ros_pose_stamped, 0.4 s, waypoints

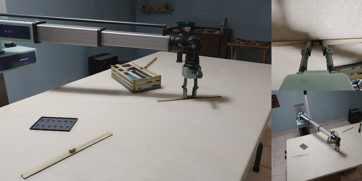R 986 416 23, -1 0 -100, -71 -70 0, 32. Base. Camera 1404 -630 449, -53 77 -35, 82 57 -1
pose: {position: {x: 0.9856, y: 0.4163, z: 0.0228}, orientation: {x: 0.923, y: -0.385, z: -0.002, w: 0.001}}
gripper: {position: 0.0318}
base: {forward: 0.0000, left: 0.0000, turn_left: 0.000}

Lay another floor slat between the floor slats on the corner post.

pose: {position: {x: 0.9856, y: 0.4163, z: 0.0239}, orientation: {x: 0.923, y: -0.385, z: -0.002, w: 0.001}}
gripper: {position: 0.0087}
base: {forward: 0.0000, left: -0.0002, turn_left: 0.000}
